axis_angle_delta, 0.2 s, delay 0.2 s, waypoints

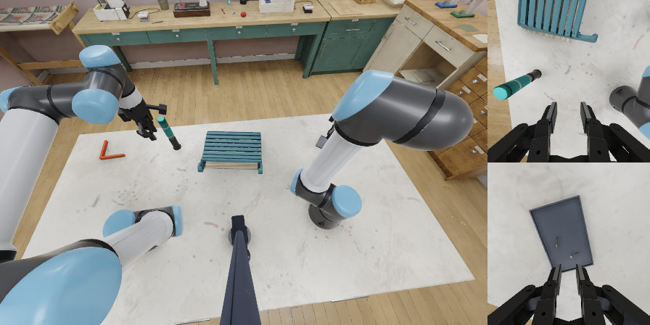R 467 -571 84, 0 4 -100, -57 82 3, 23. L 379 301 330, 0 0 -100, -100 -10 0, 36. Camera -94 -7 847, 49 -6 -87, -11 -99 0

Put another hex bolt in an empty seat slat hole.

right position: 0.2 -2.6 -2.8; rotation: -0.73 -0.24 -0.64 7.8; gripper: 2.2
left position: 0.0 0.0 0.0; rotation: -0.42 0.62 0.66 0.4
